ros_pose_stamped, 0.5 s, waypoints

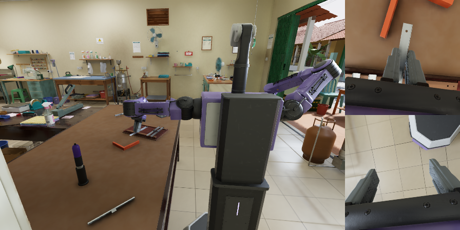R 372 -329 176, -42 0 -91, 0 100 0, 94. L 334 610 74, -39 16 -91, 40 92 0, 16. Base. Camera -757 224 581, 94 10 -33, 11 -99 0
right_pose: {position: {x: 0.3724, y: -0.3295, z: 0.1761}, orientation: {x: -0.002, y: -0.976, z: 0.001, w: 0.218}}
right_gripper: {position: 0.0940}
left_pose: {position: {x: 0.3340, y: 0.6098, z: 0.0743}, orientation: {x: -0.199, y: -0.956, z: -0.042, w: 0.211}}
left_gripper: {position: 0.0157}
base: {forward: 0.0000, left: 0.0000, turn_left: 0.000}

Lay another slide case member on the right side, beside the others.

right_pose: {position: {x: 0.3722, y: -0.3296, z: 0.1760}, orientation: {x: -0.002, y: -0.976, z: 0.000, w: 0.218}}
left_pose: {position: {x: 0.4279, y: 0.5577, z: 0.0754}, orientation: {x: -0.173, y: -0.962, z: -0.036, w: 0.208}}
left_gripper: {position: 0.0000}
base: {forward: -0.0001, left: 0.0000, turn_left: 0.000}
